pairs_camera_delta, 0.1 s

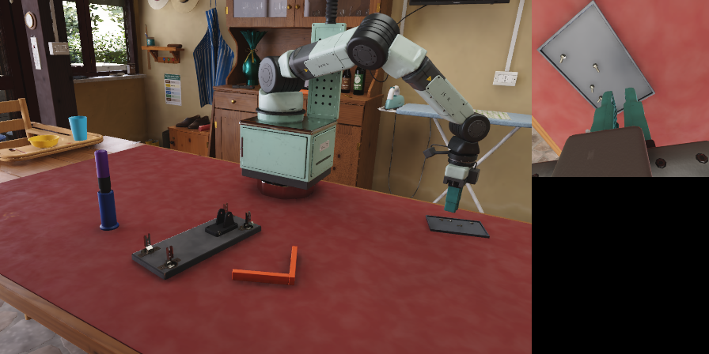R 507 79 1064, -3 94 34, -61 25 -75, 13. Camera 1240, 2 -94 -33

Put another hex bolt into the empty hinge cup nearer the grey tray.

position x=+38 y=+5 z=+2 rotation rx=-0.3 ry=-6.6 rz=-2.5
